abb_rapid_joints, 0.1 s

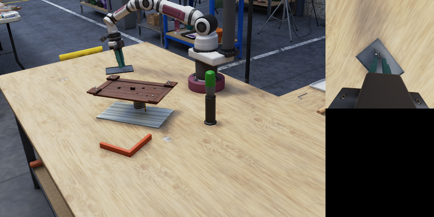R joints 66 68 49 -25 86 155, 211 -463 30, -7 16 -98, 91 41 0, 14. Camera 957 1205 667, -45 -77 -45, -84 53 -6
MoveAbsJ [65.6,68.3,49.5,-25.0,85.8,155.4], vmax, fine, tool0;
g_MoveTo 13.6;

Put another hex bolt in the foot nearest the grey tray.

MoveAbsJ [65.6,68.2,49.5,-25.0,85.9,155.0], vmax, fine, tool0;
